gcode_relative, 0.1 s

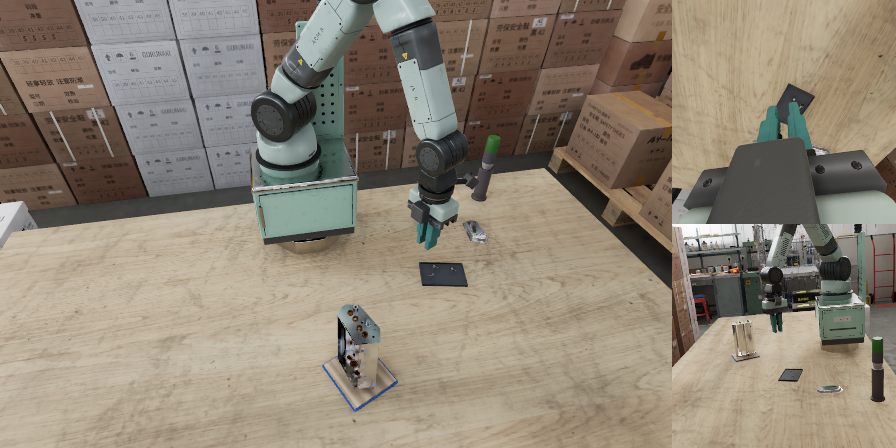R 283 241 180, -1 1 -100, -91 -42 1, 14. Camera 904 -67 800, -75 13 -65, 18 98 -1

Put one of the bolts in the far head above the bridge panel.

G91 G1 X-5.5 Y3.6 Z-12.7 A-0.2 B-0.4 C-4.4 S13.9
